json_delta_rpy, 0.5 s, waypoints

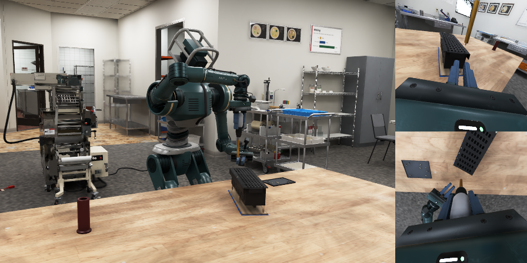R 437 -63 300, -1 0 -100, 0 -100 0, 35. L 405 -6 115, 53 -85 -6, -85 -53 0, 11. Base. Camera 1454 -1353 502, -70 70 -14, 71 71 2

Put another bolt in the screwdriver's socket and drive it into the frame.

{"right": {"position": {"x": 59.8, "y": -79.5, "z": -5.7}, "rotation": {"roll": -0.3, "pitch": -0.4, "yaw": 0.0}, "grip": 0.00}, "left": {"position": {"x": 26.1, "y": 50.4, "z": -23.9}, "rotation": {"roll": 24.5, "pitch": 14.6, "yaw": 16.0}}}
